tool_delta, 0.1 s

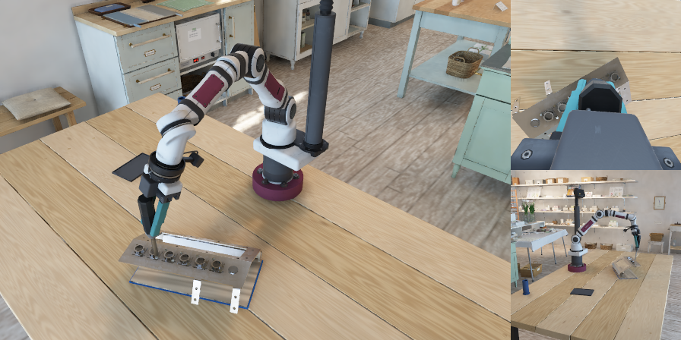R -226 602 627, -33 94 -5, -65 -19 74, 28. Camera 850, 0 59 81, 100 0 0

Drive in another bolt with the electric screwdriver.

R499501501500500500472
